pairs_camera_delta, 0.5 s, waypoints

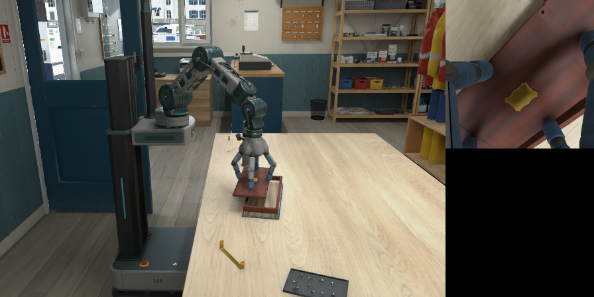R 118 105 1467, 1 95 30, 98 4 -18, 91, tips 0 -54 157, 97 0 156, 0 56 158, -97 0 156. Base. Camera 1374, -1 -95 -30

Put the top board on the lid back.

position x=+26 y=+7 z=-28 rotation rx=+0.0 ry=+0.2 rz=+0.1 grip=-15 thumb thumb_x=+0 thumb_y=+34 thumb_z=-10 index index_x=+0 index_y=+0 index_z=+0 middle middle_x=+0 middle_y=-51 middle_z=-19 ring ring_x=+0 ring_y=+0 ring_z=+0 | base forward=+0 left=+0 turn_left=+0.0
